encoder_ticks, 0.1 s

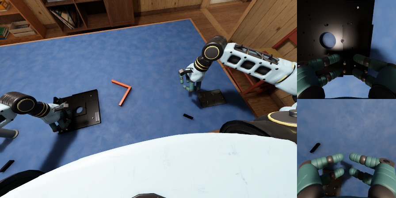R joints 36 74 -48 121 83 -80 36, 381 -265 865, -2 20 -98, 100 10 0, 10, tips 19 -13 109, 19 13 109, -19 13 109, -19 -13 109. L joints 36 83 -64 114 79 -64 34, 368 350 788, 1 -12 -99, -100 -6 -1, 25, tips 19 21 109, 19 -21 109, -19 -21 109, -19 21 109. Torso joints 681. Base. Camera 113 -14 1360, 43 -10 -90, -22 -97 0
2452,2891,1507,3426,2992,1132,2454,10,19,-13,109,19,13,109,-19,13,109,-19,-13,109,2461,2991,1325,3345,2944,1322,2431,25,19,21,109,19,-21,109,-19,-21,109,-19,21,109,681,0,0,2048

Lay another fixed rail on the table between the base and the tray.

2452,2891,1507,3426,2992,1132,2454,10,19,-13,109,19,13,109,-19,13,109,-19,-13,109,2476,3014,1343,3370,2970,1295,2431,26,19,21,109,19,-21,109,-19,-21,109,-19,21,109,681,0,0,2048
